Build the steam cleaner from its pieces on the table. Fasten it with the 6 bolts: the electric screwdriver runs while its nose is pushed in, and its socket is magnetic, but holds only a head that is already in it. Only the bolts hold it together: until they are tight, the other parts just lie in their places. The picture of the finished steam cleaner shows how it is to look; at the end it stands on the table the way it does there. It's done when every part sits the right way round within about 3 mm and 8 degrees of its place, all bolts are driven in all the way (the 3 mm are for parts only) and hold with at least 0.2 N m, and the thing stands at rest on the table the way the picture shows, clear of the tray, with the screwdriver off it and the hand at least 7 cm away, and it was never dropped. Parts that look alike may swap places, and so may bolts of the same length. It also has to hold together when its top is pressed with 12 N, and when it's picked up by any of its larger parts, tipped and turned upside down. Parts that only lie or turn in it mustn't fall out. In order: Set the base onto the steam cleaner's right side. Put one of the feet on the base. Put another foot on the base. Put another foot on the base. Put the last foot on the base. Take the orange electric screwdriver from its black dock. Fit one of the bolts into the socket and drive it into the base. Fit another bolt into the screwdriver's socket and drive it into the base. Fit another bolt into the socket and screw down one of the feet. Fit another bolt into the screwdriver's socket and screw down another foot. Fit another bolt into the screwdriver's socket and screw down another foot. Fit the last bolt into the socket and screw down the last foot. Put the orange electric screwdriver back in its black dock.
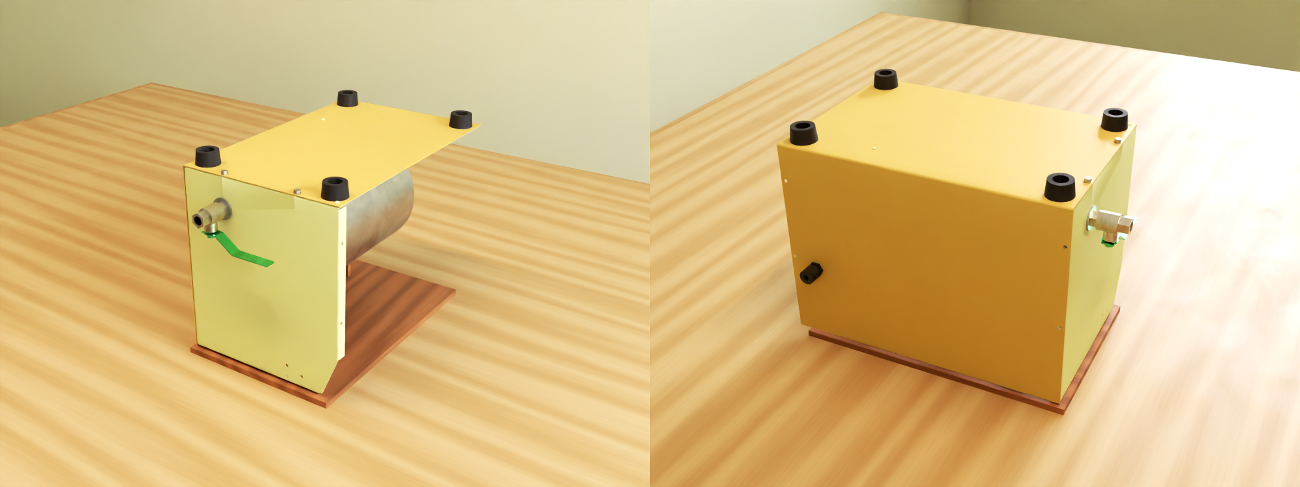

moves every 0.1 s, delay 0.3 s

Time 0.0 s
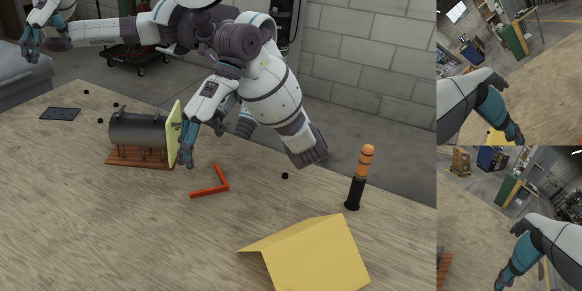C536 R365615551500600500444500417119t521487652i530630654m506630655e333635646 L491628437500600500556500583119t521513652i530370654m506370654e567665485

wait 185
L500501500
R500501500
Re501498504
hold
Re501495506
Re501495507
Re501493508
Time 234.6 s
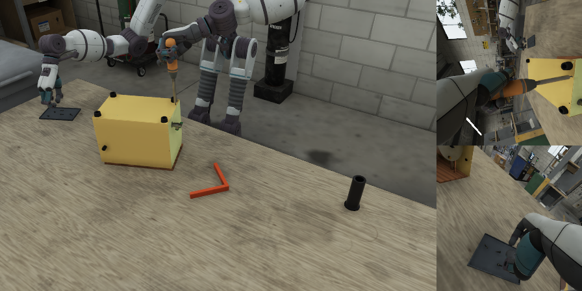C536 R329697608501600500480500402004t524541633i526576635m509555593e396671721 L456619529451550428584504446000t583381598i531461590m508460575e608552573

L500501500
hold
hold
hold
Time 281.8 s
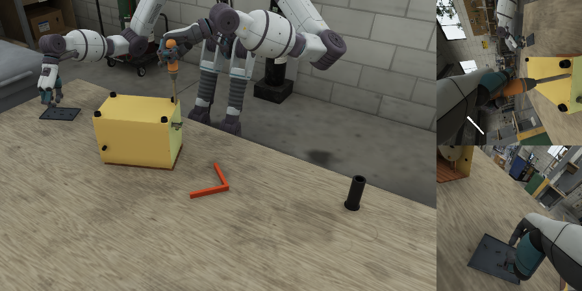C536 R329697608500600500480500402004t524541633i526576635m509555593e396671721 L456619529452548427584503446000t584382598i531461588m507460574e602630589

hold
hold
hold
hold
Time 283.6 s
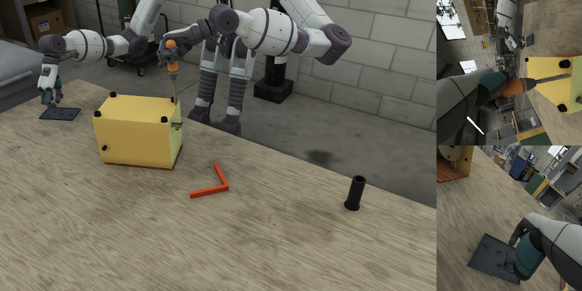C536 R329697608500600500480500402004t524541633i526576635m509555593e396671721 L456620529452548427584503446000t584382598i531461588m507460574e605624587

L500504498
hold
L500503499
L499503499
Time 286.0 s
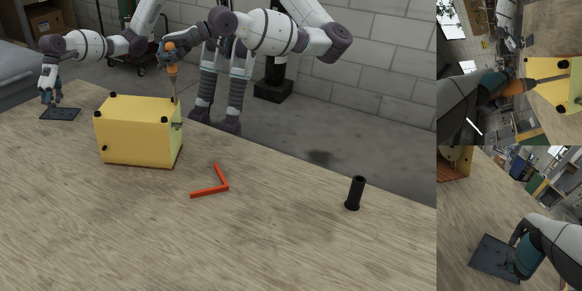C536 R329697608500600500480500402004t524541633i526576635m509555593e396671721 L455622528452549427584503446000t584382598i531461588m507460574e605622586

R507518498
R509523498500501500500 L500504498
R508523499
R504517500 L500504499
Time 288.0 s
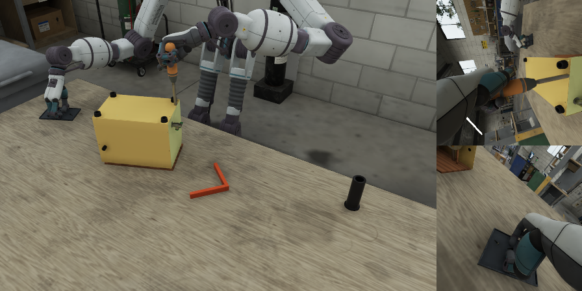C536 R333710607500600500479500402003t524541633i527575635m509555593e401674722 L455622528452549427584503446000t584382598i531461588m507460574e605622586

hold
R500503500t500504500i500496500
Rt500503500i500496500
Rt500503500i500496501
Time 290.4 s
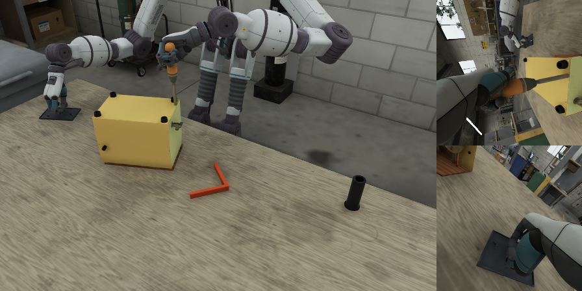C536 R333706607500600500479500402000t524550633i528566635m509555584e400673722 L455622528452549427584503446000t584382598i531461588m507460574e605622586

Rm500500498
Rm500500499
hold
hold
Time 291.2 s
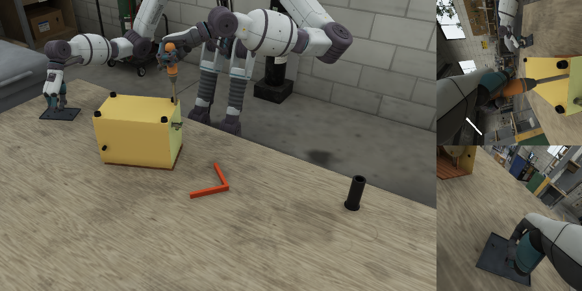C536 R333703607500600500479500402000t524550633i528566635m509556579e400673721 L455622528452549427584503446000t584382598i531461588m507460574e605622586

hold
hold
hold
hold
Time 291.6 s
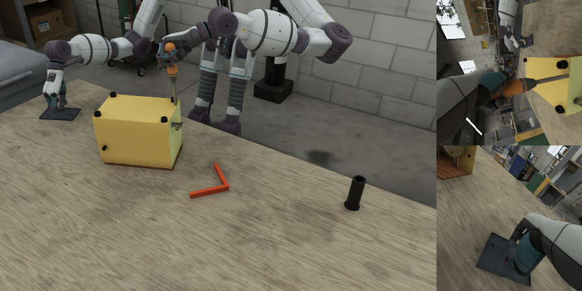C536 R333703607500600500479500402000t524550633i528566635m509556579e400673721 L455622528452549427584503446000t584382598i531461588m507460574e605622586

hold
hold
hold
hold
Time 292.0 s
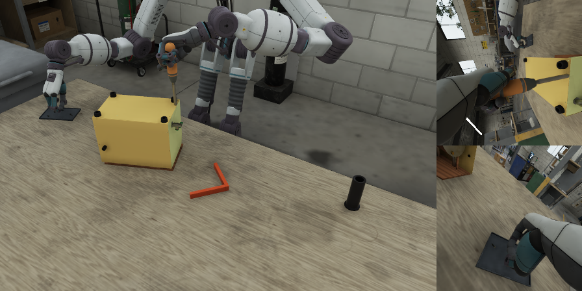C536 R333703607500600500479500402000t524550633i528566635m509556579e400673721 L455622528452549427584503446000t584382598i531461588m507460574e605622586

hold
R501495499500499500500 L500504499
R501486499500498500500
R507481498498491502500 L501502499
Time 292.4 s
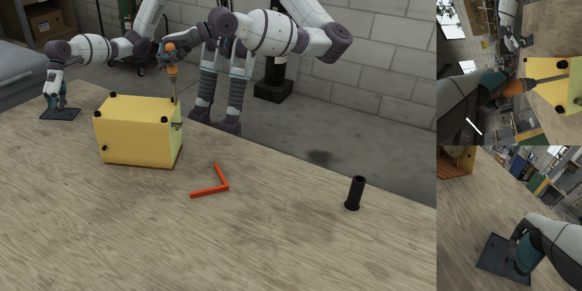C536 R333703607500600500479500402000t524550633i528566635m509556579e400673721 L455622528452549427584503446000t584382598i531461588m507460574e605622586

R518482497496480505500 L501500500
R526486497495472506500 L501499501
R529487497493470507500 L502497501
R529488497490470508500e495497514 L502493500
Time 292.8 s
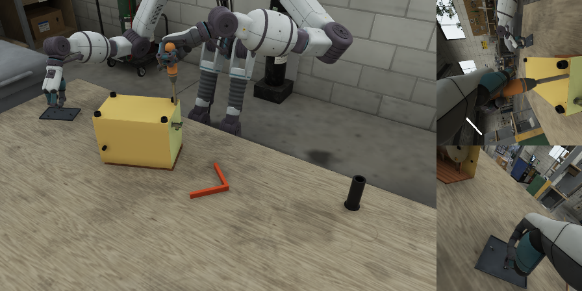C536 R334698606499600499485498401000t524550633i528566635m509556579e398672722 L455622528452549427584503446000t584382598i531461588m507460574e605622586

R529488497489470508500 L502487501
R528487498488471508500 L496482503501500500500
R527487498486472508500e500499512 L487486506503501499500
R527490499484473509500 L473495509506502499500
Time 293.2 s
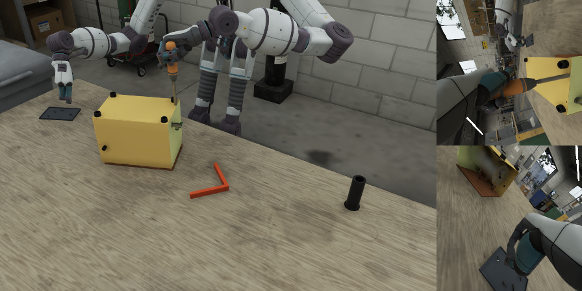C536 R346692604490598486528489405000t524550633i528566635m509556579e395671729 L456621529452548427584503446000t585382598i531461588m507460574e606622586

R527490498483474509500 L461503511509503500500
R527490498482476509500 L454509513510503500500
R527490498480477510500e511506508 L453512514510504500500
R528490498478478510500 L454512514509504500500
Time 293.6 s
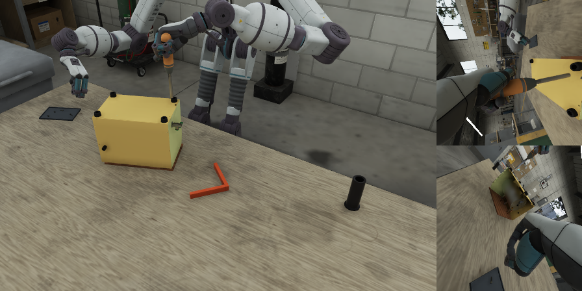C536 R358686602486591461566479428000t524550633i528566635m509556579e394670735 L450615531450551429583505445000t585382598i531461588m507460574e600622582

R527490499477479510500 L454511514509503500500
R526490499476481510500 L454511515510503500500
R526490498475483510500 L454511515510504500500
R525491496475484510500 L454512516510504500500
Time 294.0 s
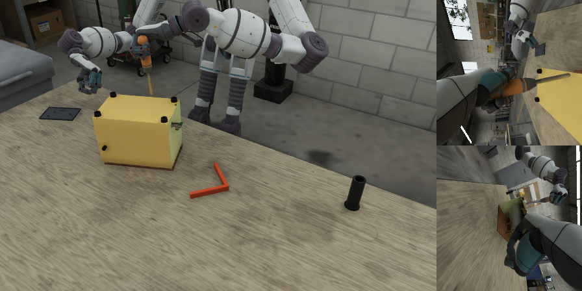C536 R370680600491574433589476462000t524550633i528566635m509556579e398672739 L430621537447559440580513441000t585382598i531461588m507460574e580629578

R523490494475486509500 L454511516510504500500
R517489490481491506500 L453512515510504500500
R510488485491496503500 L452512514509503500500
R504488484 L453510514509503500500
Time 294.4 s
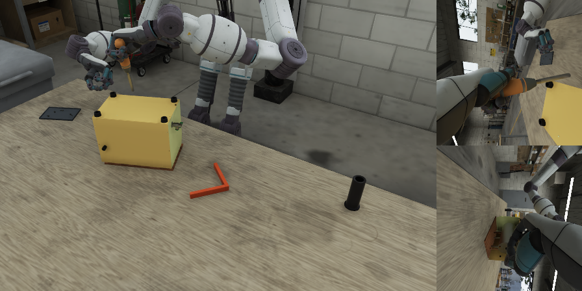C536 R381674598502544410598483494000t524550633i528566635m509556579e406676740 L410626544444567452577521440000t585382598i531461588m507460574e561633576

R502491487 L453511515510504500500
R502496492 L459510513509503500500
R501497497 L470506509506502500500
L483502505503501501500
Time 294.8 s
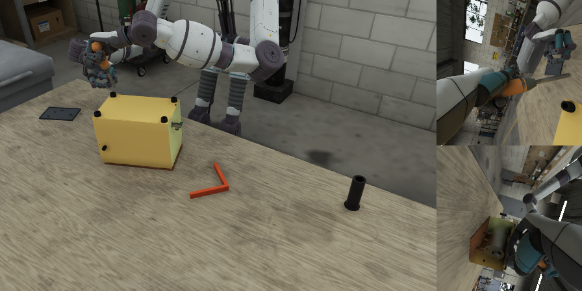C536 R387668591508528404599490505000t524550633i528566635m509556579e408677733 L386632552441574466573531439000t585382598i531461588m507460574e536635577

L494501502
L500500501501500500500
hold
hold
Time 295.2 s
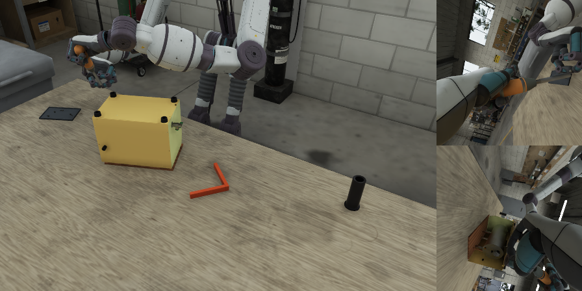C536 R387667590508528404599489505000t524550633i528566635m509556579e408677733 L375635556440576473571535440000t585382598i531461588m507460574e527636579

hold
hold
hold
hold
hold
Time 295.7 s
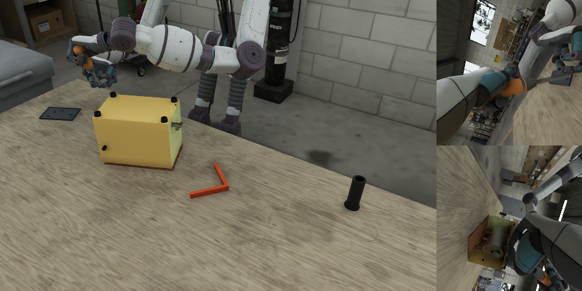C536 R387667590508528404599489505000t524550633i528566635m509556579e408677733 L374635556440575474571536440000t585382598i531461588m507460574e527636579

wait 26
R500500500
hold
hold
hold
hold
hold
hold
hold
hold
hold
hold
hold
hold
hold
hold
hold
hold
hold
hold
hold
hold
hold
hold
hold
R501500499t502507496i501494497
R502499497
R503498496e503501494
R503498495
R503499495
R503499495
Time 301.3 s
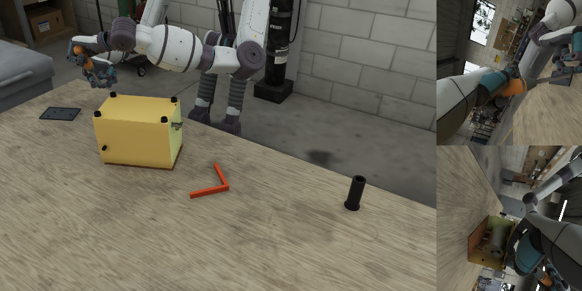C536 R387667589508528404599489505000t525550633i528565635m509556579e408677732 L374635556440575474571536440000t585382598i531461588m507460574e527636579

R502498496
R501497497
R501497498
R501497499
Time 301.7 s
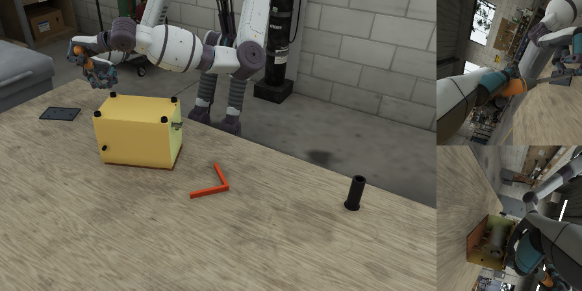C536 R388666587508528404599489505000t525550633i528565635m509556579e409677730 L374635556440575474571536440000t585382598i531461588m507460574e527636579

R501497500
hold
R500498500
hold
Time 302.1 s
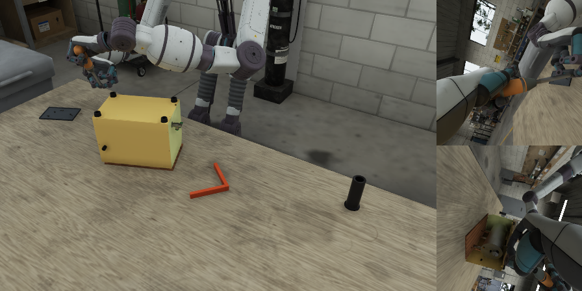C536 R389665586508528404599489505000t525550633i528565635m509556579e408677729 L374635556440575474571536440000t585382598i531461588m507460574e527636579

R500500500
hold
R500500500
hold
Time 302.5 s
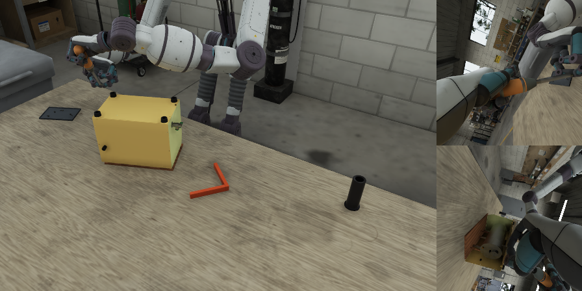C536 R389665586508528404599489505000t525550633i528565635m509556579e408677729 L374635556440576474571536440000t585382598i531461588m507460574e527636579

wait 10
R499500499
hold
R499500499
R499500499
R500500498
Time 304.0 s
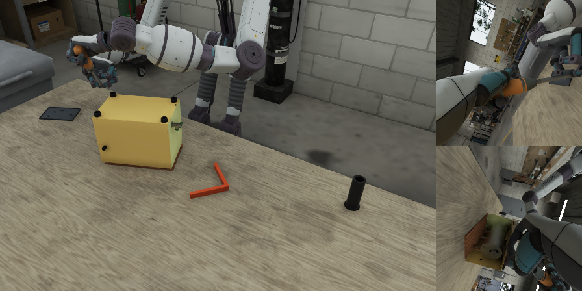C536 R389665586508528404599489505000t525550633i528565635m509556579e408677729 L374635556440576474571536440000t585382598i531461588m507460574e527636579

R500499498503500499500
R500498499509500498500
R500497500515501497500
R500497501518501496500
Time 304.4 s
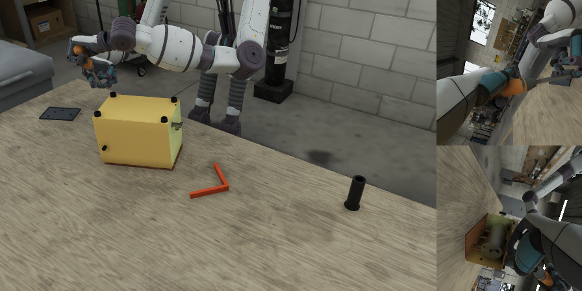C536 R388665585508528404599489505000t525550633i528565635m509556579e408677728 L374635556440576474571536440000t585382598i531461588m507460574e527636579

R500497501518501496500
R499498501517501496500
R500498500514500497500
R500498500508500498500
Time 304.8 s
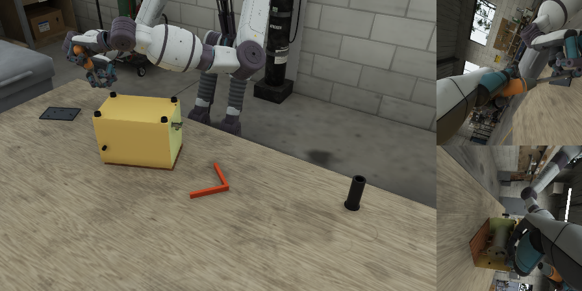C536 R388665586509548413599483501000t525550633i528565635m509556579e401674727 L374635556440576474571536440000t585382598i531461588m507460574e527636579

hold
hold
hold
hold
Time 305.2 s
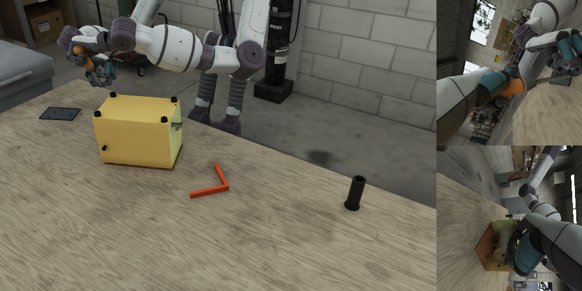C536 R388665586510562422598480497000t525550633i528565635m509556579e393670723 L374635556440576474571536440000t585382598i531461588m507460574e527636579

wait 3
R500499500500502502500
R501499499500505504500
R502499500501508505500
R503499500501511506500
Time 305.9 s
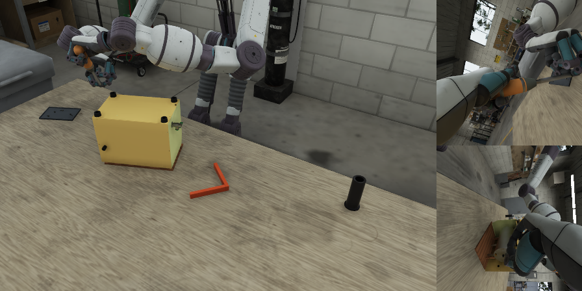C536 R388665586510562422598480497000t525550633i528565635m509556579e393670723 L374635556440576474571536440000t585382598i531461588m507460574e527636579

R502499500501512507500
R502499500501512508500
R502500500500512508500e512507508
R502500500500511507500
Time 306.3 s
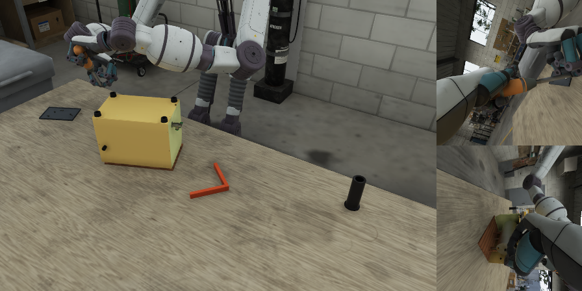C536 R388665586494563423598488483000t525550633i528565635m509556579e395671727 L374635556440576474571536440000t585382598i531461588m507460574e527636579

R502500500500507504500
hold
hold
hold
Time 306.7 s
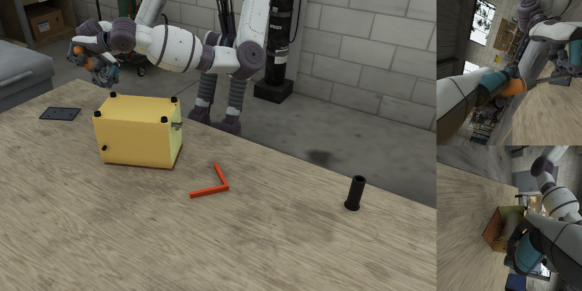C536 R388665586475562426595499467000t525550633i528565635m509556579e399673730 L375635556440576474571536440000t585382598i531461588m507460574e527636579

Rt501508495
hold
R500499500501502501500
R500499500501504502500
R501499499500507504500
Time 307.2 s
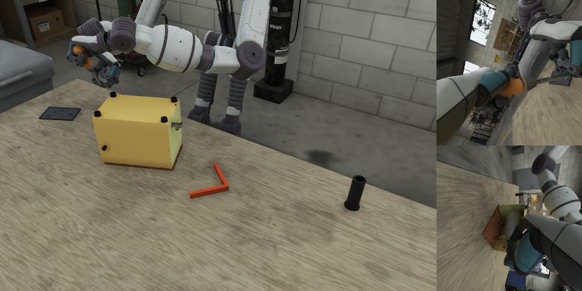C536 R388665586474562426594499467000t525550633i528565635m509556579e400674731 L374635556440576474571536440000t585382598i531461588m507460574e527636579

R502500499501510506500
R502499500501511507500
R503499500501512508500e519508497
R502499499501512508500
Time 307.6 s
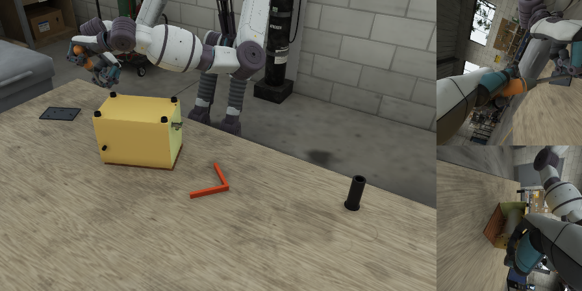C536 R388665586468562428592502461000t525550633i528565635m509556579e402674731 L374635556440576474571536440000t585382598i531461588m507460574e527636579

R502499499501512508500
R501500500501509505500
R501499500500504502500
R500499500500501501500
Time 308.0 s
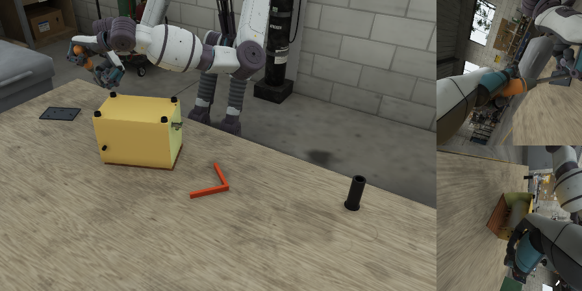C536 R388665586448558437582514444000t525550633i528565635m509556579e411678729 L375635556440576474571536440000t585382598i531461588m507460574e527636579

hold
hold
hold
R501500500500501500500
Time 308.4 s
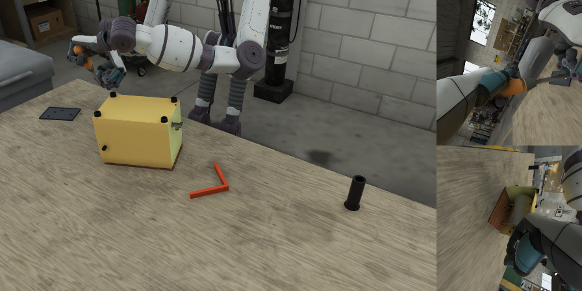C536 R387665586442556441578517440000t525550633i528565635m509556579e413679728 L374635556440576474571536440000t585382598i531461588m507460574e527636579

R501500500500503502500
R501500499501506504500
R501500499501509506500e522507490
R502499499501511507500
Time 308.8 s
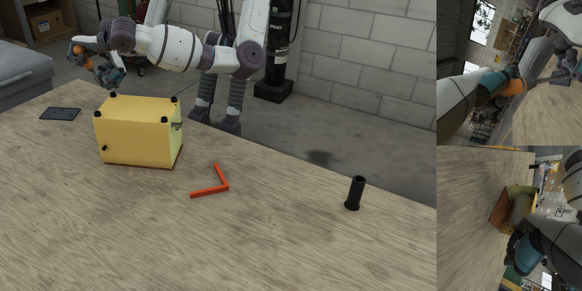C536 R388665586441556441577517439000t525550633i528565635m509556579e413679728 L374635556440576474571536440000t585382598i531461588m507460574e527636579

R503500499501512507500e523506490
R502499499501513508500e511503492
R501500499501513508500e506501493
R501500499501510506500
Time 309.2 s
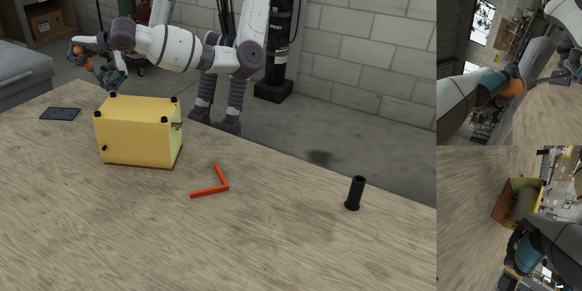C536 R387665586429551451567524430000t525550633i528565635m509556579e421682725 L374635556440576474571536440000t585382598i531461588m507460574e527636579

R501499499500506503500
hold
R501499500500500501500
hold
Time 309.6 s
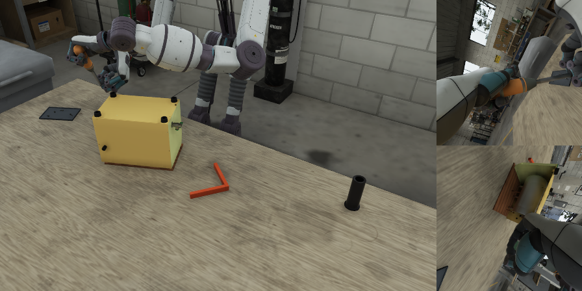C536 R387665586418545464552531420000t525550633i528565635m509556579e425683722 L374635556440576474571536440000t585382598i531461588m507460574e527636579

hold
hold
R500499500500498498500
R499499501500495497500
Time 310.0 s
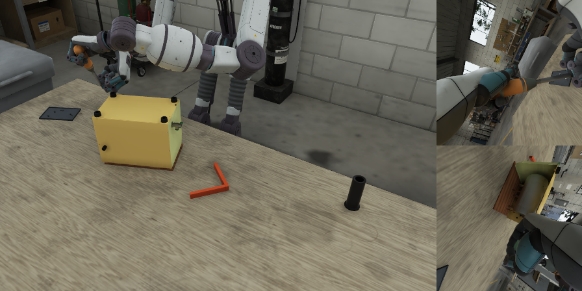C536 R387665586417544464551532420000t525550633i528565635m509556579e426683721 L374635556440576474571536440000t585382598i531461588m507460574e527636579

R499499501499492495500
R499499501499489493500
R499499501499488492500t500508495
R498499501499488492500
